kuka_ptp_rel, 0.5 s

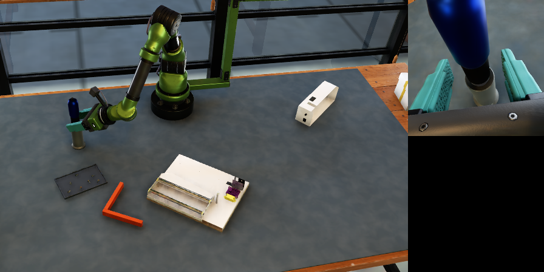R joints 18 28 -23 126 -92 61 -50, 166 -368 114, -43 -76 -49, -87 50 0, 60. Camera 1477 -307 1243, -70 21 -68, 23 97 7

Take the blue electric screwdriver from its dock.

PTP_REL {A1 0.07, A2 0.01, A3 -0.14, A4 0.47, A5 -0.79, A6 -0.53, A7 0.81}
GRIP(20.4)
